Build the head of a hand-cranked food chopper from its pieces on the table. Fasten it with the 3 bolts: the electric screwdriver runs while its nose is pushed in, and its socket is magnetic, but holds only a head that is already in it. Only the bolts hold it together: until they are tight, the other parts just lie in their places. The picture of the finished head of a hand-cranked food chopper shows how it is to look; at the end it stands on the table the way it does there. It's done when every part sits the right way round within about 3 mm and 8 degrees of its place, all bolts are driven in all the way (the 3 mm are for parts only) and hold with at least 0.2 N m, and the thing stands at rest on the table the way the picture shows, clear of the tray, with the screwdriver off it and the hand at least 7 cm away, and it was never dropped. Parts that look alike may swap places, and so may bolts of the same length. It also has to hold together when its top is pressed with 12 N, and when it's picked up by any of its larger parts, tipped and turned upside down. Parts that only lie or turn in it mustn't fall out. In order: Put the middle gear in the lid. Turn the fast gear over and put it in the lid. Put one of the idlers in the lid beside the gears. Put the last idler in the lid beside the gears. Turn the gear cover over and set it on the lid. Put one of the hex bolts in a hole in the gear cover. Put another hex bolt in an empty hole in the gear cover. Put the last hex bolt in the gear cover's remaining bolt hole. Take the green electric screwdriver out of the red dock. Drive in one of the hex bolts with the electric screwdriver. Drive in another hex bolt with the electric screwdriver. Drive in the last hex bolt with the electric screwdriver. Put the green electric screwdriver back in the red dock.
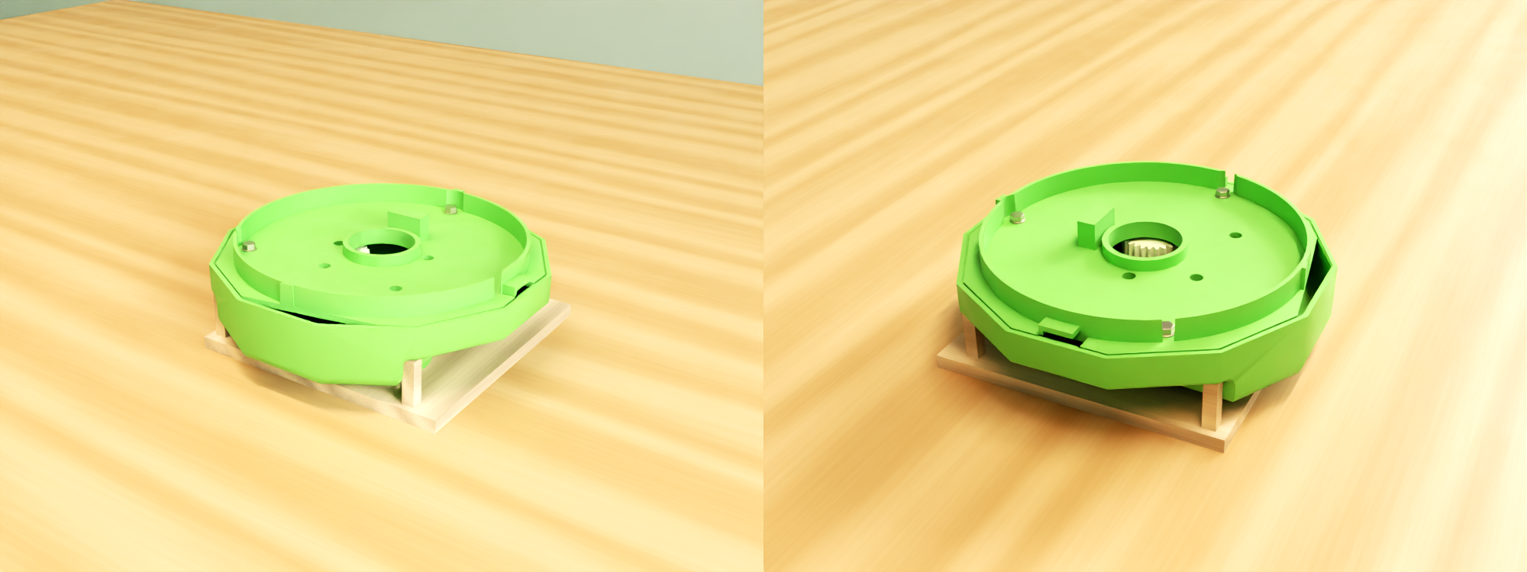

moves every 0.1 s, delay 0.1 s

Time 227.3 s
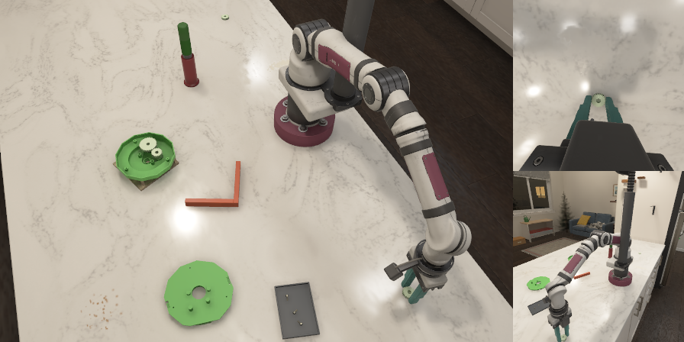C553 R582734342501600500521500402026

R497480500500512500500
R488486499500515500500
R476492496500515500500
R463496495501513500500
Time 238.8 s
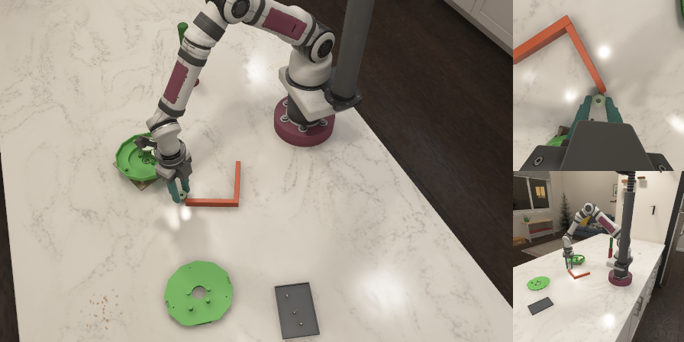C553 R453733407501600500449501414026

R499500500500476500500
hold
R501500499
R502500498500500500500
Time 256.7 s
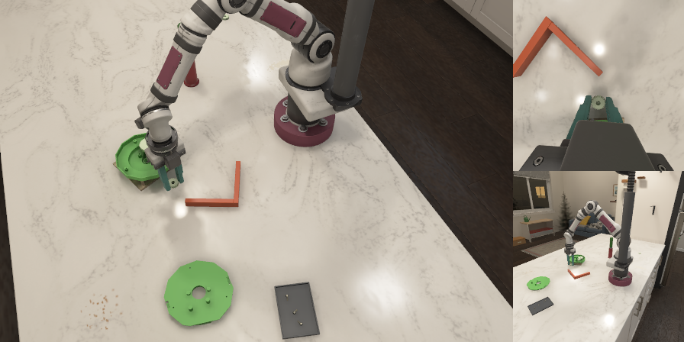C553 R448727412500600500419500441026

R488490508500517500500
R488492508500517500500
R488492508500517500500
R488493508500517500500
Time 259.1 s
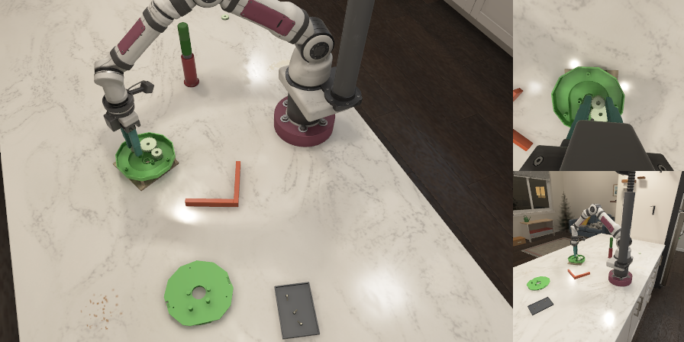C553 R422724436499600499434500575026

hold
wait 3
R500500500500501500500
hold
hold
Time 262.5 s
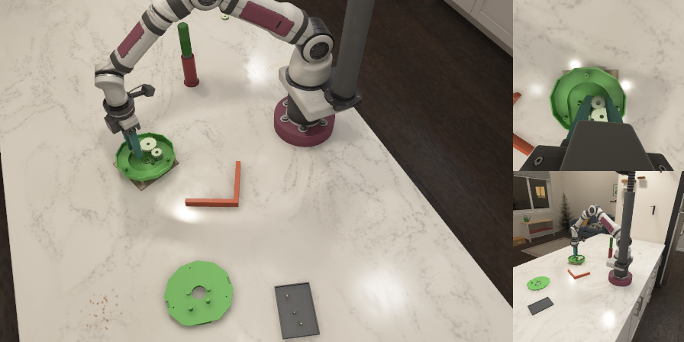C553 R422726436501600499439501579026

R500504501
R500503501
hold
R501500501
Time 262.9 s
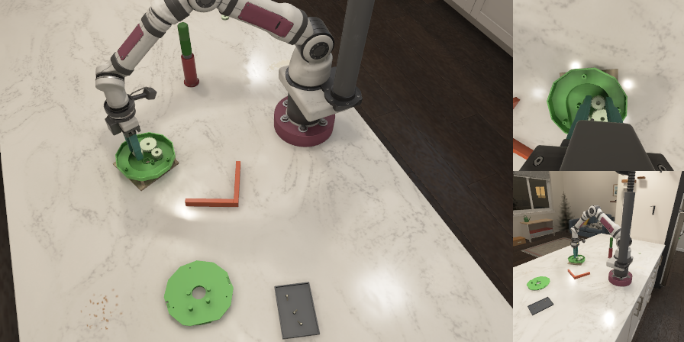C553 R422728436500600499441501581026

R502500501
R501500501
R500500501
hold
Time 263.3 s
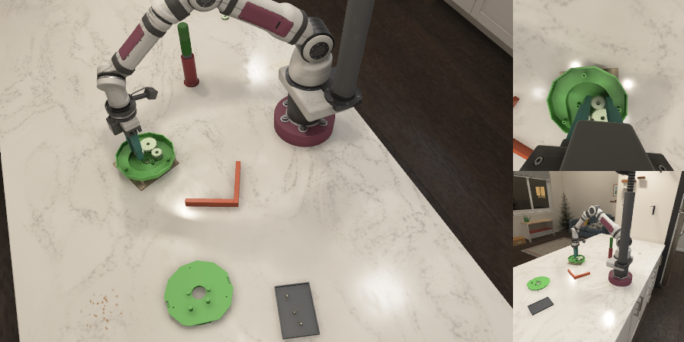C553 R423728436500600499441501581026

hold
hold
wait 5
R500501500
hold
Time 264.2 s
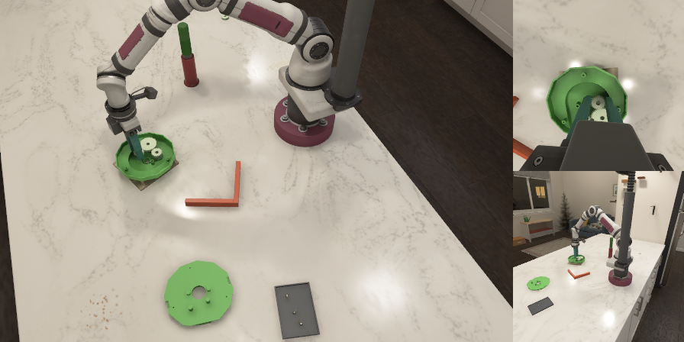C553 R422728437500600499441501581026

R500502500
hold
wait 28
R500501500500500500515
R500500500500500500511
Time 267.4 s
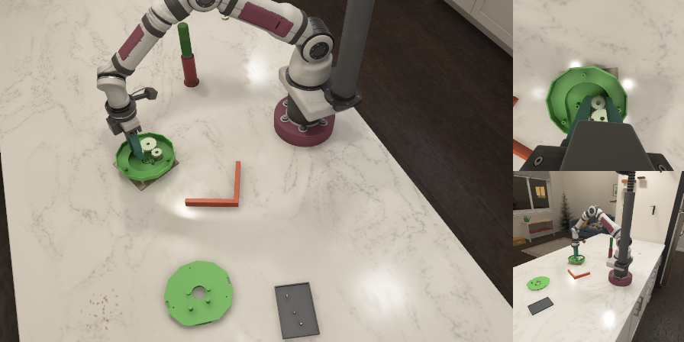C553 R422729437500600499441501581026

hold
hold
R500499500
R500494500
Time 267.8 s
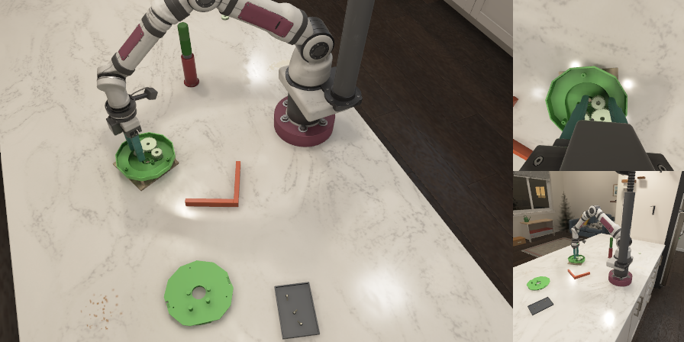C553 R422729437500600499441501581037

R500489500
R500488500
R500489500
R500494500
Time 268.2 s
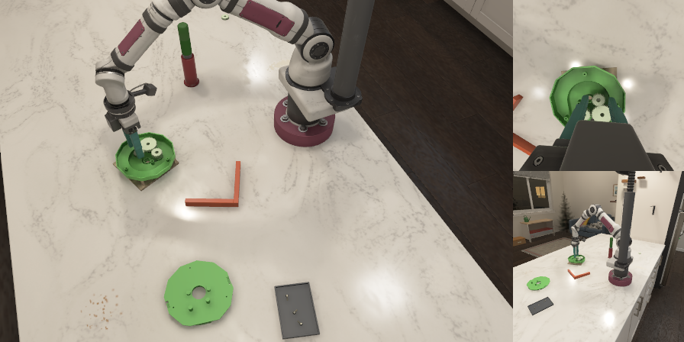C553 R422725437500600499441501581037

R500498500
hold
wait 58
R500498501
R498492504500501500500
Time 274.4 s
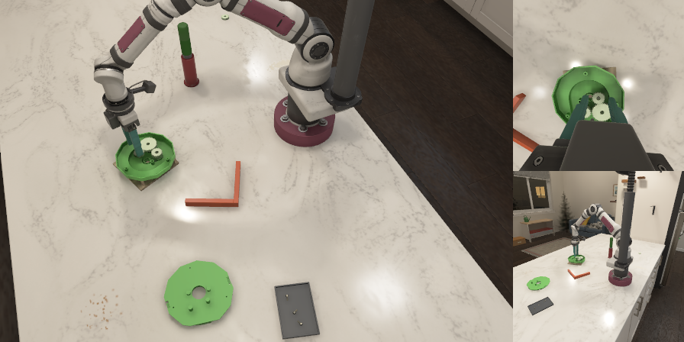C553 R422723437500600499441501581037

R495489511500504500500
R490494525500509500500
R485499537500512500500
R484501544500514501500
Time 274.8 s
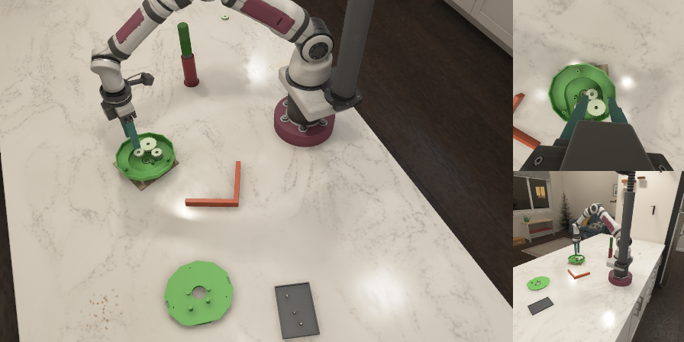C553 R420720442500600498447501585037

R485502547501515501500
R487502548501515501500
R490502549501515501500
R491502550501515501500
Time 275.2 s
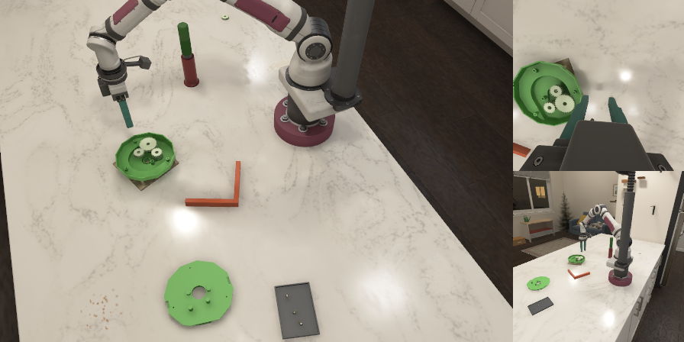C553 R414721462499600498466501594037

R493502550501515500500
R496502551501515500500
R498502551501515501500
R501502550501515501500
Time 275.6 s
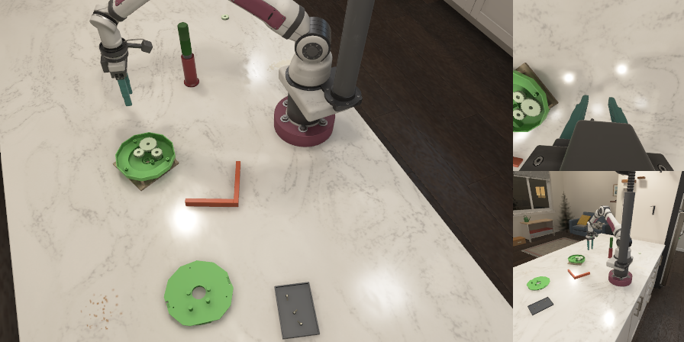C553 R411722484499600499488501599037

R503502550501514501500
R505502550501514501500
R507501550502514501500
R509502550502514500500
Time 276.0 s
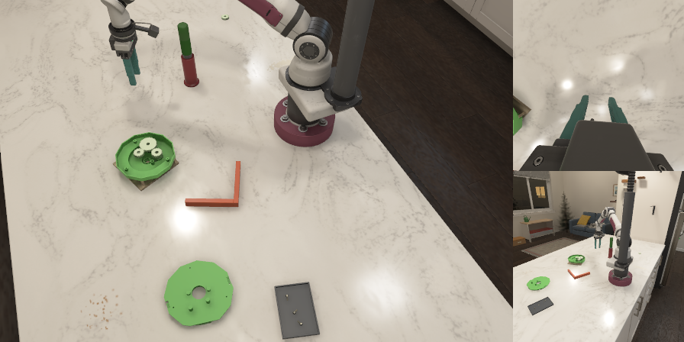C553 R412722506497600499510501599037

R511502550501514500500
R513501549501514501500
R516502548501514501500
R518502547501514500500
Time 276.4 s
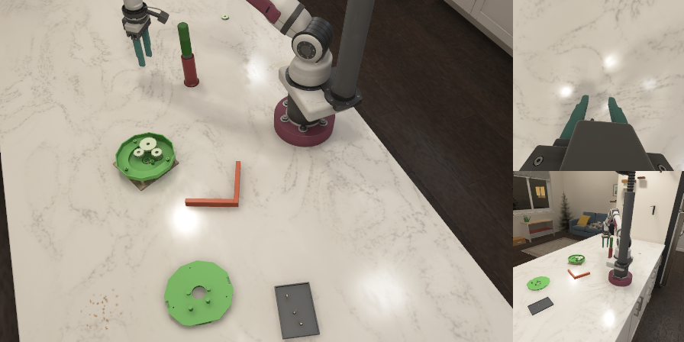C553 R417723527497600501531501595037

R519501546501514500500
R521502545502514500500
R523502545502513500500
R525502544501513500500
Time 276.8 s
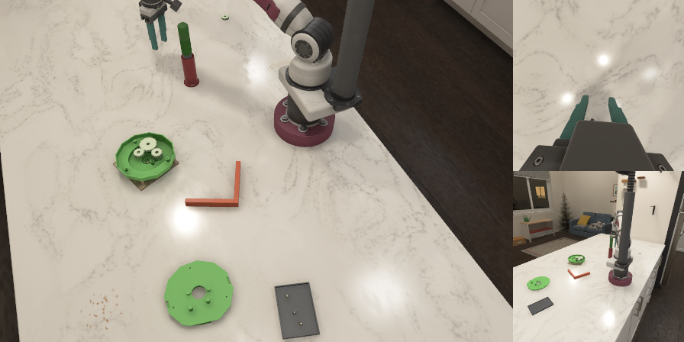C553 R426724547496600502550500586037

R527502542501514500500
R529501541501514500500
R530501540501513500500
R532502539501513500500
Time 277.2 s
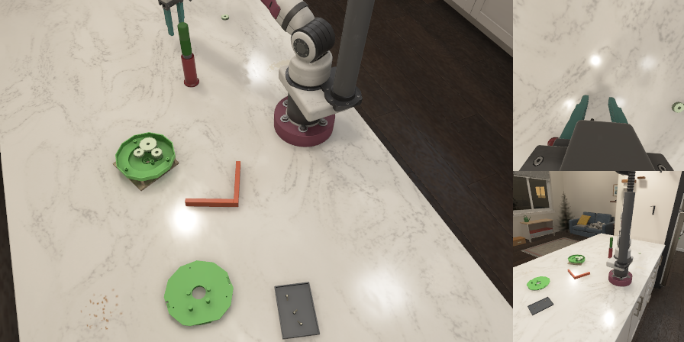C553 R438724566497600503567500574037

R533502538501513500500
R534501536502513500500
R536501535502513500500
R537502533501513500500
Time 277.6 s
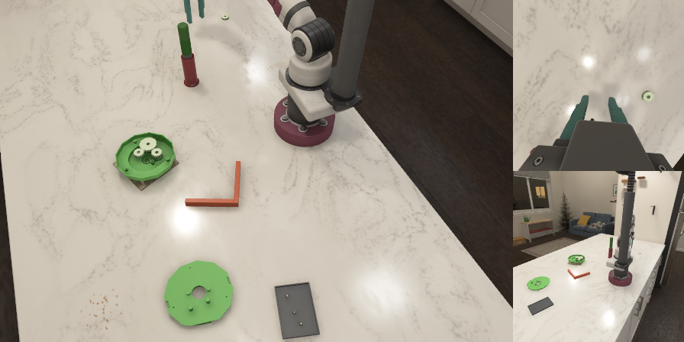C553 R452725582497600505580500559037

R538502531501512500500
R537501528501511500500
R531504523501510500500
R518509514501506500500
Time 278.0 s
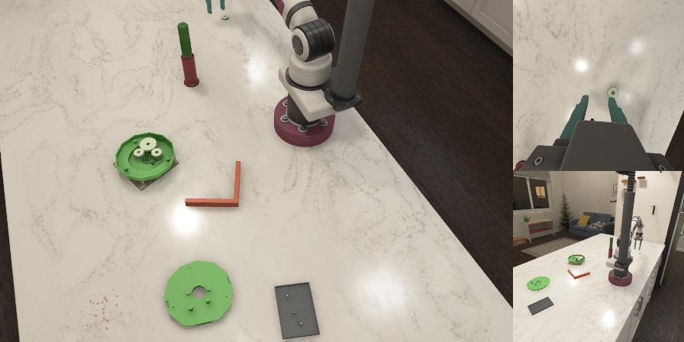C553 R469726596497600506590500544037

R507512505
R502508502
R500503500
hold
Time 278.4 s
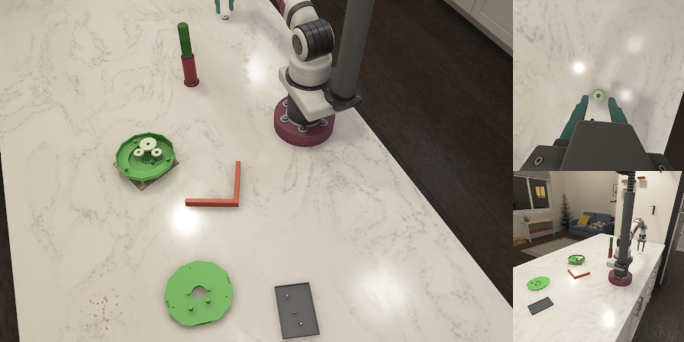C553 R474730599497600506592500539037

hold
hold
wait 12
R500502500500499500500
R500507501500497500500
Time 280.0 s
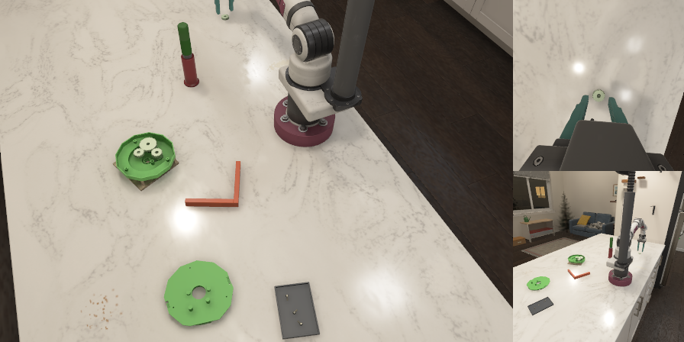C553 R474730599497600507592500539037

R500511501500496500500
R500511500500496500500
R500509500
R500507500500499500500
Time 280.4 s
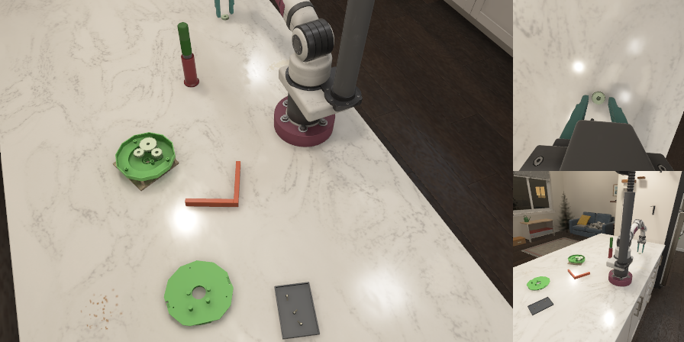C553 R474734600497600506590500544037

R500505500500500500463
hold
hold
hold
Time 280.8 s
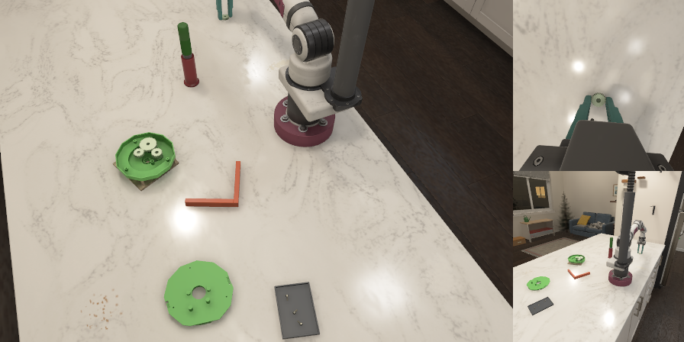C553 R474736599497600506590500544027

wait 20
R500493500
R500484499
R498474497500498500500
R495466494499497499500
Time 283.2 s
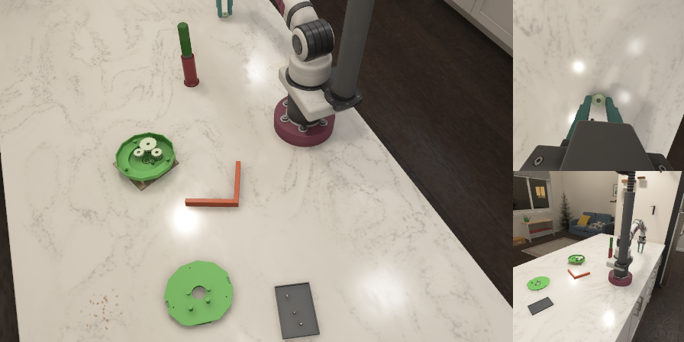C553 R474732599497600507590500544027

R483472486498497499500
R469485476
R462493469499499500500
R461496466499499500500
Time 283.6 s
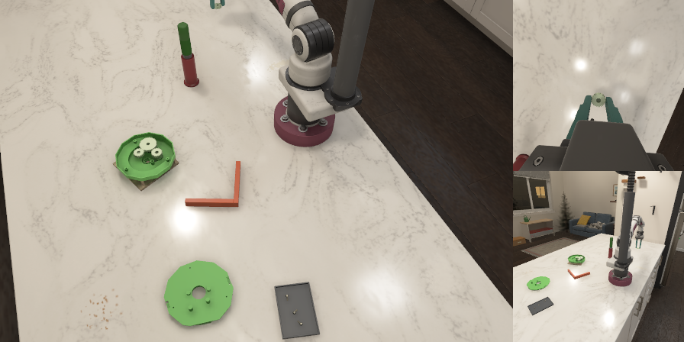C553 R466721593498600506588499547027

R463497464499499500500
R464498463
R466498462499499501500
R467499460
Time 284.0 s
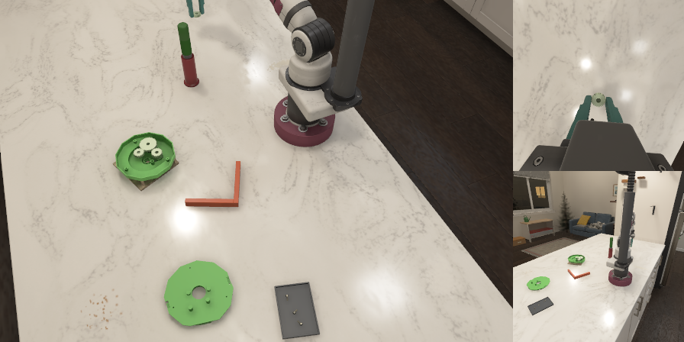C553 R450720578498600505588499548027

R469499459499499500500
R471499458499499500500
R473499456
R474499455499499500500
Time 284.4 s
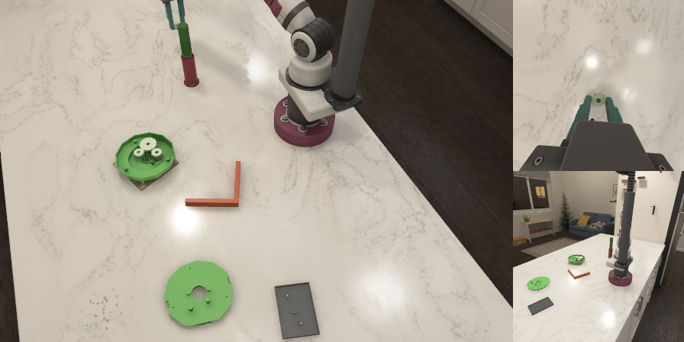C553 R436719561498600505587499550027

R476499455
R479500454
R481500452
R482500452499499500500
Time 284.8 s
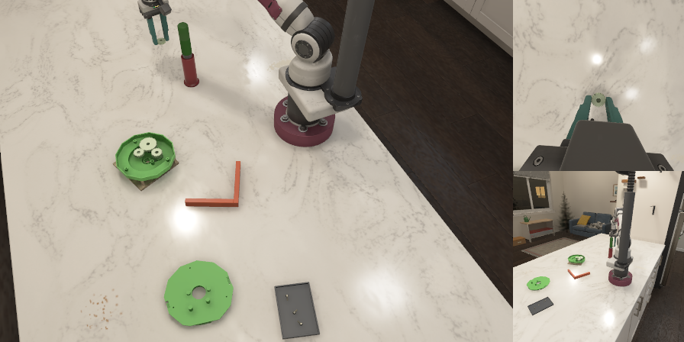C553 R426719541498600505586499550027

R484500451
R487500450
R490500450
R491500450499499500500
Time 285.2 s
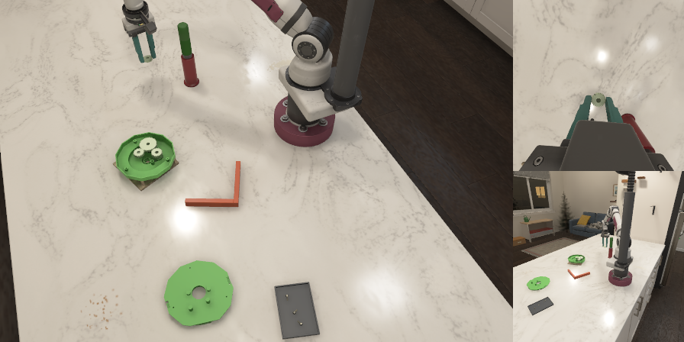C553 R418719519498600505586499551027

R493500449
R496500449
R499500449499499500500
R501501449
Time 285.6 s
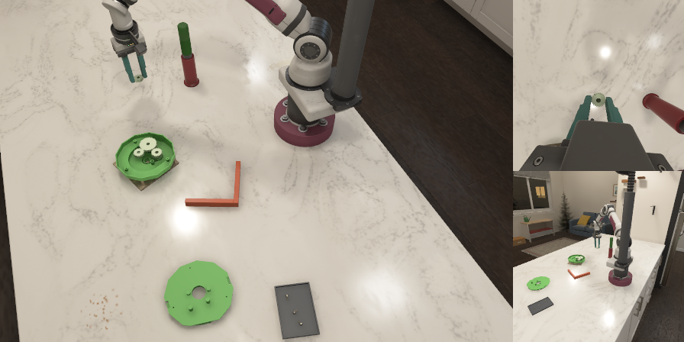C553 R415719497498600506585499552027

R503501449
R505501450499499500500
R508501449
R511501450
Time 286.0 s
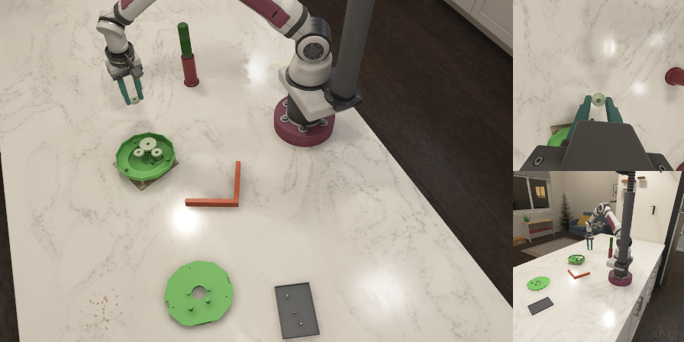C553 R416720475498600506585499553027

R513501450
R515502451499499500500
R518502452
R520502453499499499500
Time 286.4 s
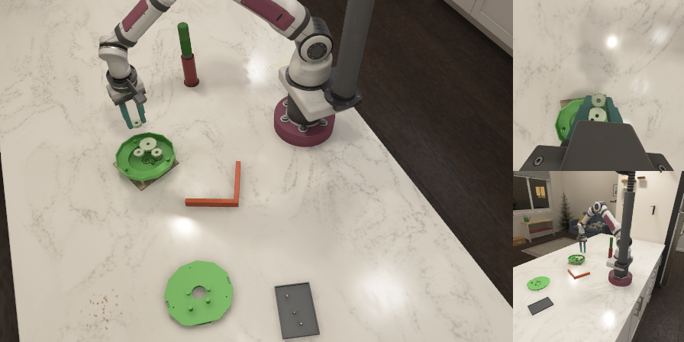C553 R422720453497600506584499554027

R522502454
R525502455
R527502457499499500500
R529503458
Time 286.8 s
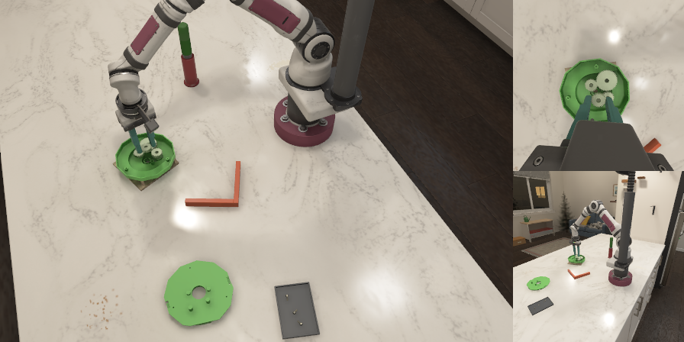C553 R431721433497600506584499555027

R532505460499499499500
R533506462500498499500
R530511468500497499500
R524519477500497500500
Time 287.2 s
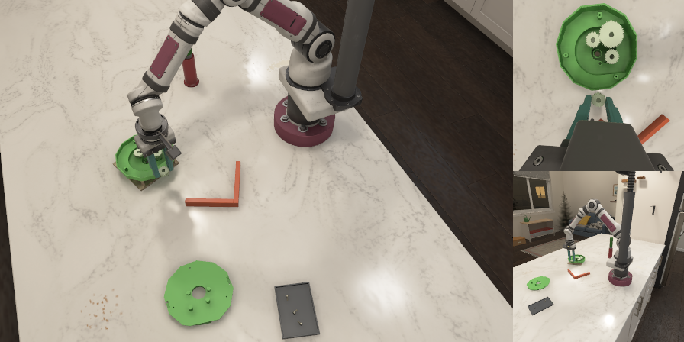C553 R445723415497600506582499557027

R514522487499497500500
R505520495
R501513499
R500505500500500501500
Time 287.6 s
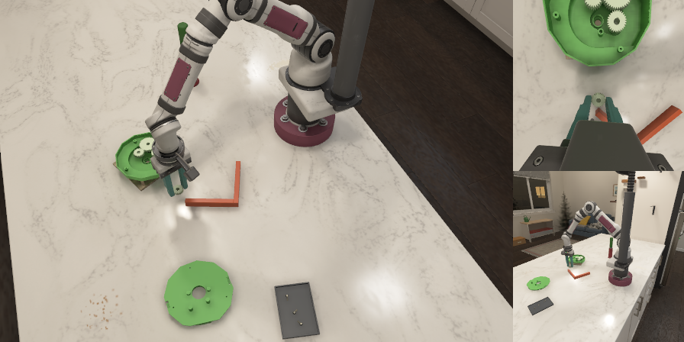C553 R451731408497600506580499560027

hold
hold
hold
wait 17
R501500499
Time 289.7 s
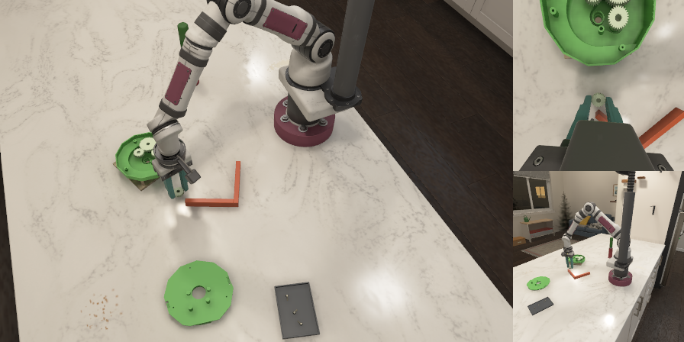C553 R451733408496600506580500560027

R503501497500500499500
R504501495
R505501494
R504501496
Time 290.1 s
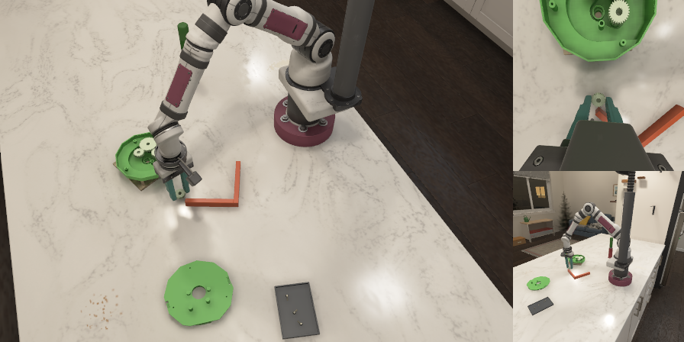C553 R453733407497600506580499560027

R502501498
hold
R502500498
R503500497
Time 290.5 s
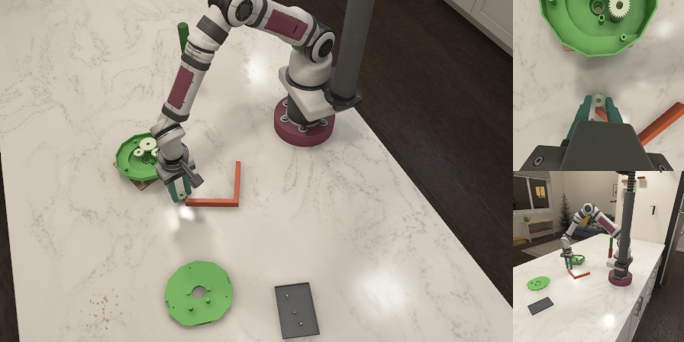C553 R454733406497600506580499560027

hold
hold
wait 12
R500500500
R499500501
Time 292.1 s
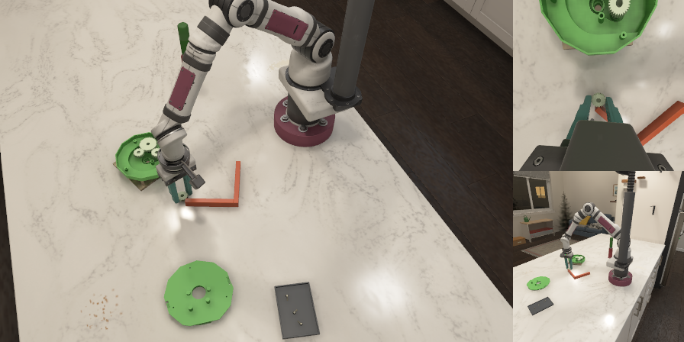C553 R454733405496600507580499560027

R498500502500503499500
R498500501500509500500
R499500500500514500500
R500500500500516500500
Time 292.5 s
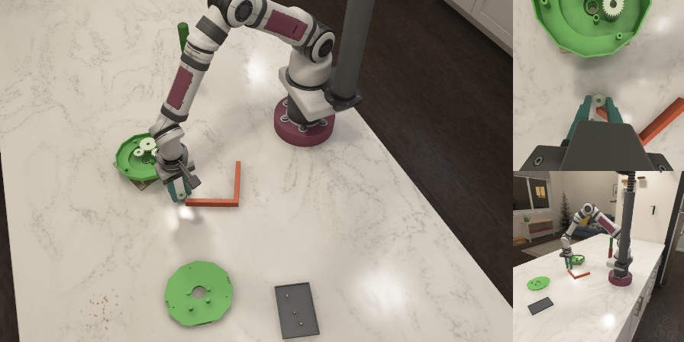C553 R453733406497600506585499552027

R500500500500513500500
hold
R501500499
R502500498500500500500
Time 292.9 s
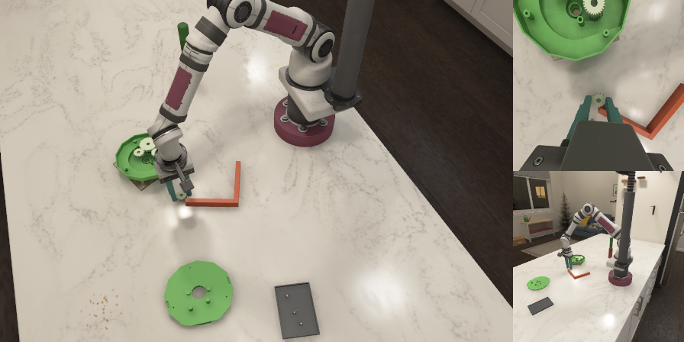C553 R453733406499600507592499539027

R502499498
hold
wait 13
R500500500
R499500501
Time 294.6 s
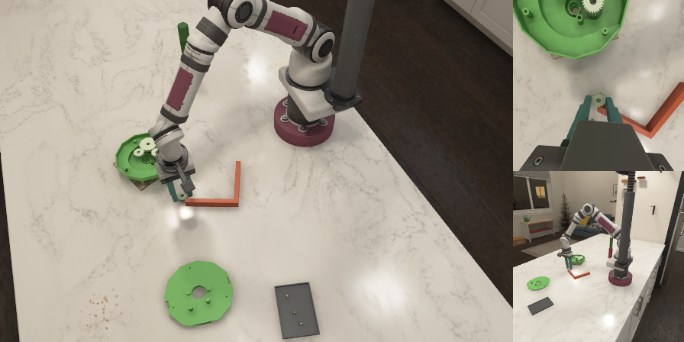C553 R454733405498600507592499539027

R498500502500497500500
R499500501500489500500
R500500500500482500500
R500500500500479500500
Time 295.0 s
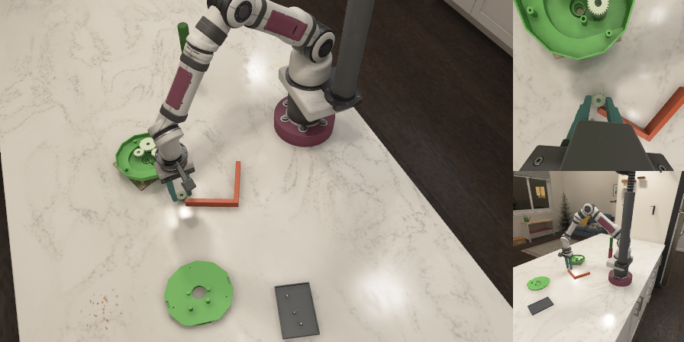C553 R453733406498600507589499546027

R500500501500478500500
R500500500500479500500
R500500500500483500500
R500500500500491500500
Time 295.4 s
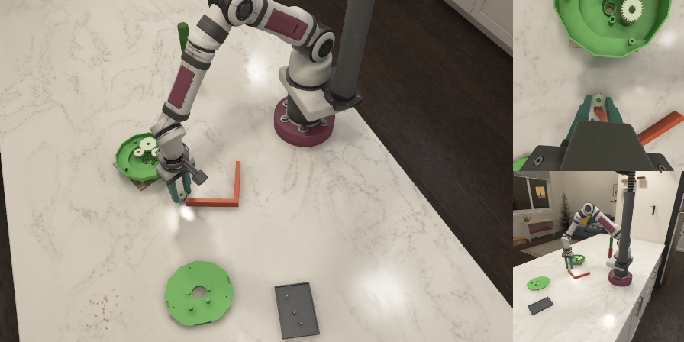C553 R454733406496600506570499572027

R501500500500497500500
R502500498
R502500498
hold
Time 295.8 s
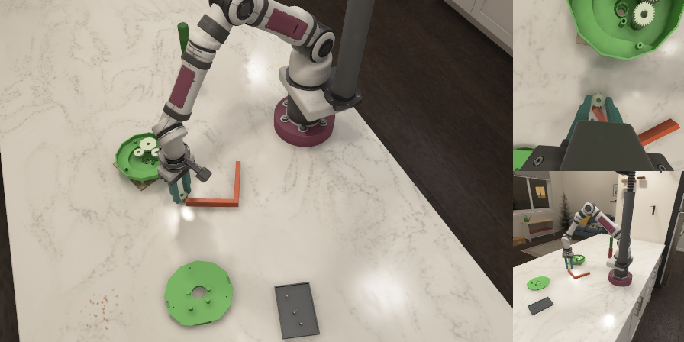C553 R454733406495600505563499578027

hold
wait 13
R500500500
R499500501500498499500
R499500501500492500500
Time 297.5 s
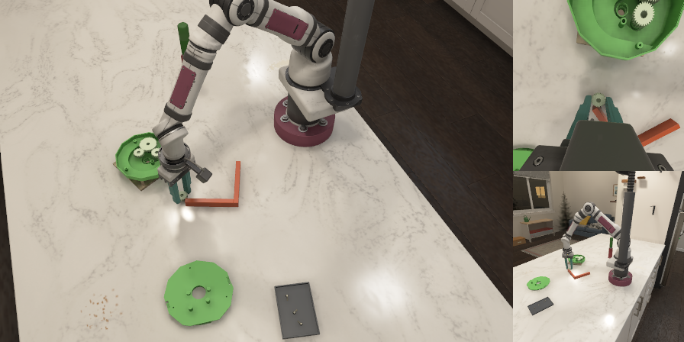C553 R454733406495600506563499578027

R500500501500487500500
R500500500500485500500
R499500500500487500500
R500500500500493500500
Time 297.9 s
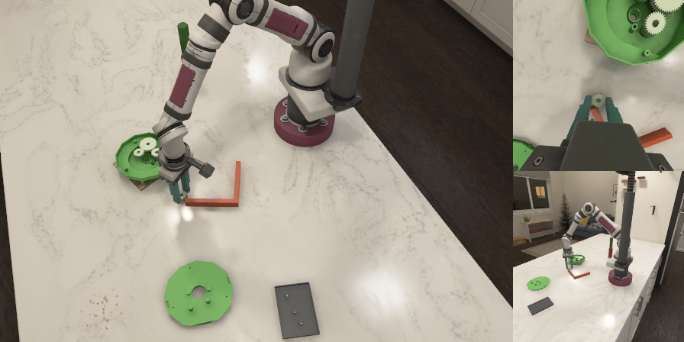C553 R454733406495600505549499587027

hold
R501500498
R502500497500500500500
hold
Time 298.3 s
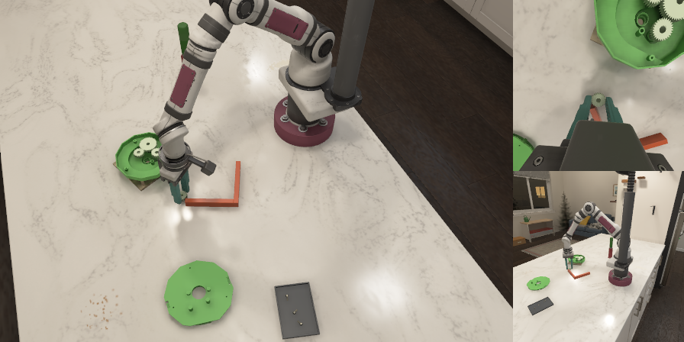C553 R454733406495600504544498590027

hold
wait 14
R499499500
R498499501
R498500502500505500500
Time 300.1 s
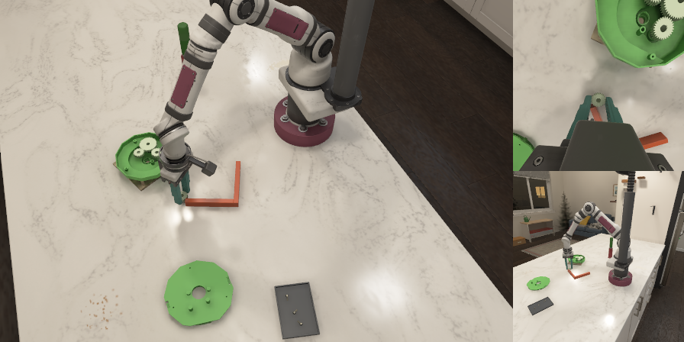C553 R454733405495600504543498590027

R499500501500512500500
R500500500500516500500
R500500500499518500500
R500500500499518500500
